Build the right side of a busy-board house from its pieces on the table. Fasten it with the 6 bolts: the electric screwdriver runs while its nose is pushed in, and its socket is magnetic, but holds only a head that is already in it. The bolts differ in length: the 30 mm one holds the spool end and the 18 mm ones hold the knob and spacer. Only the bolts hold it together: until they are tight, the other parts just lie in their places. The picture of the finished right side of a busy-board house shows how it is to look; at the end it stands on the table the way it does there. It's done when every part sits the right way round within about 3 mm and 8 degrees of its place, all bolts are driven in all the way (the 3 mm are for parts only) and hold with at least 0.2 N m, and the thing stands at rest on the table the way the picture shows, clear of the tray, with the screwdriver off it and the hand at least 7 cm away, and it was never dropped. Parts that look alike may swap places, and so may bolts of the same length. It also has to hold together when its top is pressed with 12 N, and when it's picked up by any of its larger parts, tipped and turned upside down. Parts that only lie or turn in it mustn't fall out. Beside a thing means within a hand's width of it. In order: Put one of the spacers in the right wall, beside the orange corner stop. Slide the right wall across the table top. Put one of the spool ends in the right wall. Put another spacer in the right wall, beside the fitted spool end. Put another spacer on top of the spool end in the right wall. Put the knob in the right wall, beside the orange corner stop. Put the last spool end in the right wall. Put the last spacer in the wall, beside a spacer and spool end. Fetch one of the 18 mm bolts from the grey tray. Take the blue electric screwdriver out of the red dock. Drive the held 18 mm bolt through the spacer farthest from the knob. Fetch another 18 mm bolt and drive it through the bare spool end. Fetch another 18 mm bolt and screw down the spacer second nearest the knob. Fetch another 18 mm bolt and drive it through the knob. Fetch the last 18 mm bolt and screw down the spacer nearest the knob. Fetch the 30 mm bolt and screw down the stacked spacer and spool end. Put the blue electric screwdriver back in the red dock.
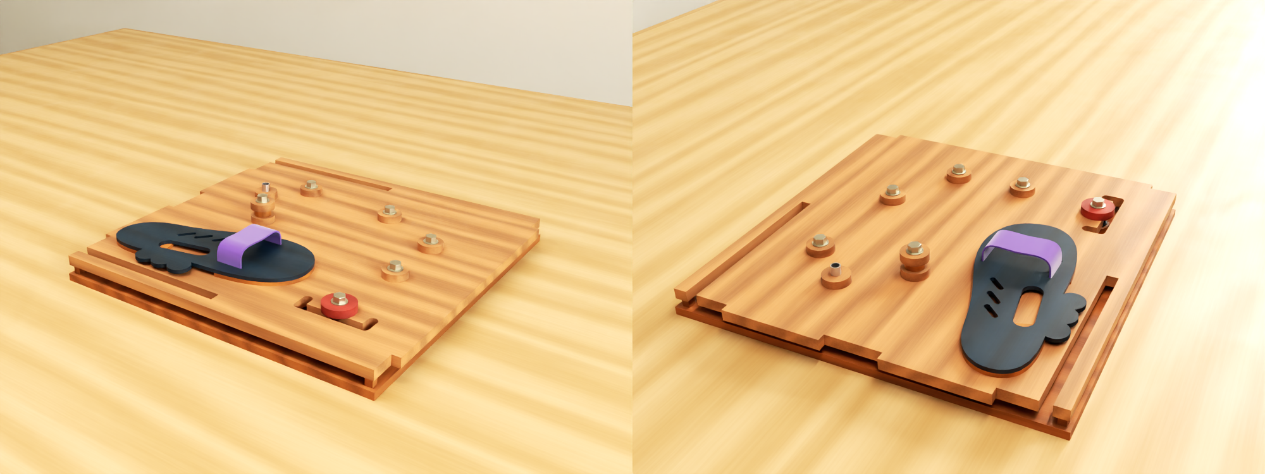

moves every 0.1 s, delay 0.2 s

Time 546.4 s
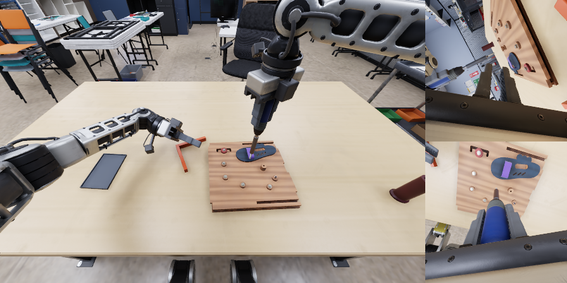C547 R534563327499600502586500551032e596515295 L490595336591527468497581558015e410562291 E500547

R519510497 L507497498473488514540
R508506499 L508498498473488514540e496485504
R502502500 L509498499473487513540
L508498499473486513517
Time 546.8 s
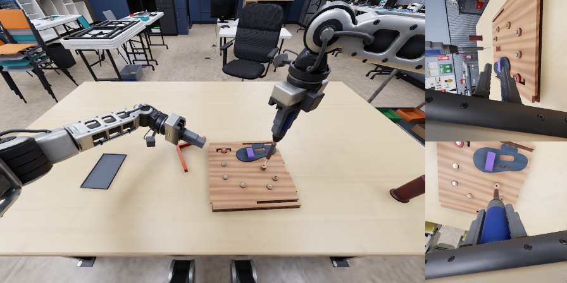C547 R546568326499600502586500551032e607518287 L494593336590534472471594520032e408557292 E500547

L508498498474485513500
L509498498474485513500
L509499498474485512500
L509499499474484512500
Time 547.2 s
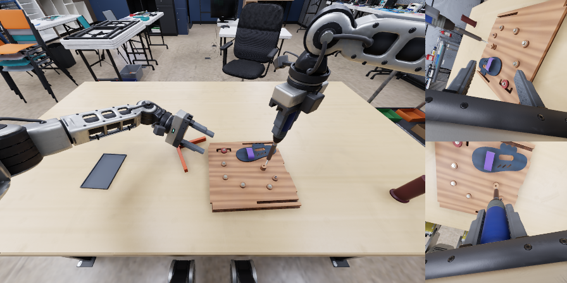C547 R546569326499600502586500551032e607518287 L497593335588541476454585476064e406551293 E500547

L509500500474484512500
L509500500474483511500
L509501499475482511500
L508502498475482511500
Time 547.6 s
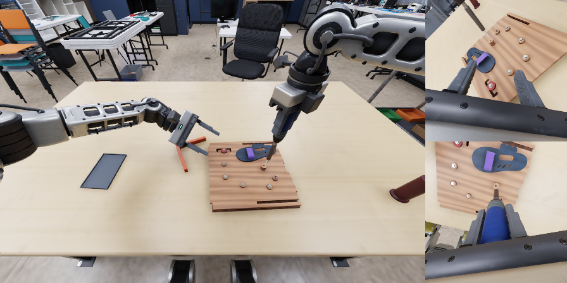C547 R546569326499600502586500551032e607518287 L501592335586547479452559436064e407546296 E500547

L508502497475482510500
L509503498476482510500
L510503499478483509500e510481508
Re500499500 L510504499483486507500
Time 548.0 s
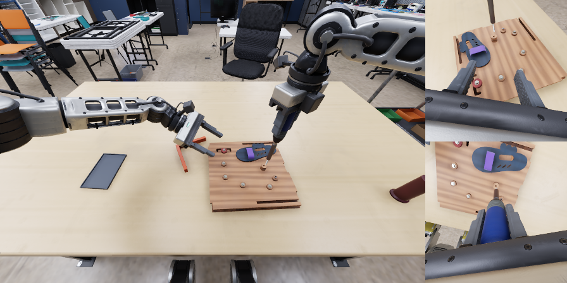C547 R546569326499600502586500551032e607518287 L505593334583553483467523409064e409539298 E500547

L507504499489490505500e507492504
R500498500 L504501499495495502500
hold
hold
